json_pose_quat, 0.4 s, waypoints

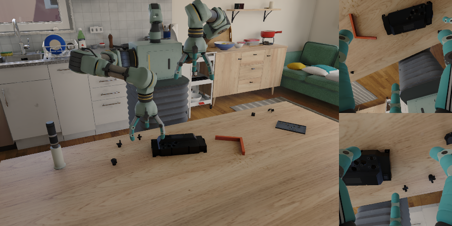R 512 -234 128, 0 1 -100, -74 -67 0, 124, tips 0 -70 147, 60 35 147, -61 35 147. L 518 -19 361, 0 0 -100, 0 -100 0, 142, tips 0 82 147, 71 -41 147, -71 -41 147. Base. Camera 1377 -513 625, -83 37 -41, 41 91 -1
{"right": {"position": [0.512, -0.234, 0.128], "rotation": [0.002, -0.913, 0.408, 0.002], "gripper": 0.124, "thumb": [0.000, -0.070, 0.147], "index": [0.060, 0.035, 0.147], "middle": [-0.061, 0.035, 0.147]}, "left": {"position": [0.518, -0.019, 0.361], "rotation": [0.000, -1.000, 0.000, 0.002], "gripper": 0.142, "thumb": [0.000, 0.082, 0.147], "index": [0.071, -0.041, 0.147], "middle": [-0.071, -0.041, 0.147]}, "base": [0.000, 0.000, 0.000]}

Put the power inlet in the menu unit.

{"right": {"position": [0.499, -0.310, 0.121], "rotation": [-0.001, -0.901, 0.435, 0.003], "gripper": 0.096, "thumb": [0.000, -0.060, 0.147], "index": [0.045, 0.026, 0.147], "middle": [-0.045, 0.026, 0.147]}, "left": {"rotation": [0.001, -1.000, 0.000, 0.002]}}
